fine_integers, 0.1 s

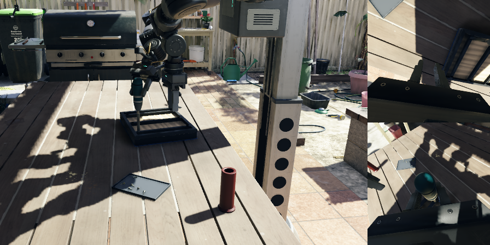R 490 154 197, 34 70 -63, 91 -42 1, 36. L 368 281 181, 0 0 -100, 25 -97 0, 28. Base. Camera 453 1439 543, -10 -93 -34, -99 10 2
49041,15418,19663,-20956,-13388,-10086,3610,36770,28080,18106,31162,3967,-64,2843,0,0,0

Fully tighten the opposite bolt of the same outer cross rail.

49070,15442,20111,-21025,-13300,-10114,39,36770,28078,18120,31167,3962,-60,2843,0,4,-1
